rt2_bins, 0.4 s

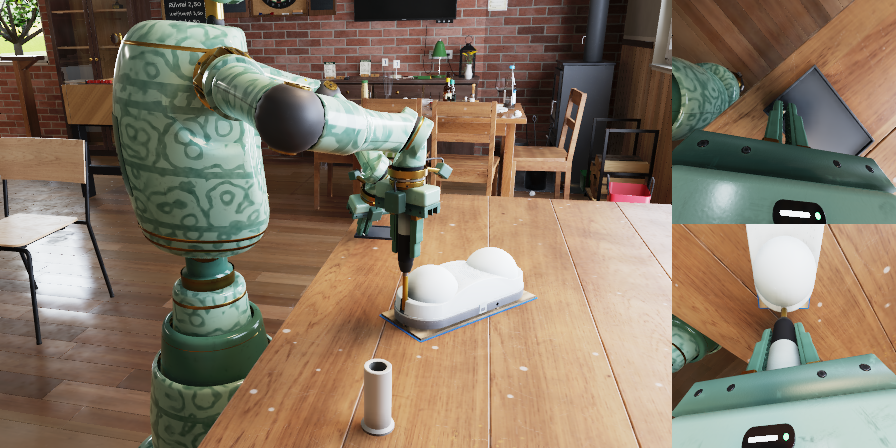R 343 -395 161, 0 -1 -100, 50 -86 0, 30. L 428 112 18, -6 47 -88, 99 13 0, 6. Base. Camera -41 -1303 542, 25 91 -32, 96 -27 -2

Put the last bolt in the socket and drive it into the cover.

0 128 128 126 128 128 128 255 132 136 129 128 128 128 247 128 128 128
